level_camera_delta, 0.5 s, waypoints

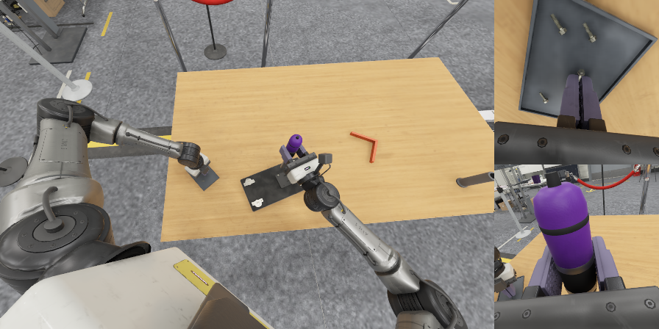R 135 468 241, -43 -2 90, 90 0 43, 36. L -209 737 256, 5 100 -3, 57 0 82, 2. Base. Head 34 68. Camera 1517, 0 93 37, 100 0 0

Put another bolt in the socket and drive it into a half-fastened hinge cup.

R500499500500500500464 L516465527517508496499 B500500500
